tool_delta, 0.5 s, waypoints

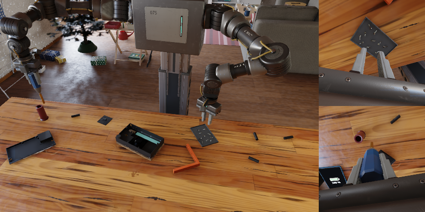R -656 616 997, 0 100 0, 99 0 -10, 34. L 228 768 849, 0 100 0, -71 0 70, 26. Base. Camera 892, -1 62 78, 100 2 0

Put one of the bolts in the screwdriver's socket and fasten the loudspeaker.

R445685499500500460466 L483508512500500552485 B500500500
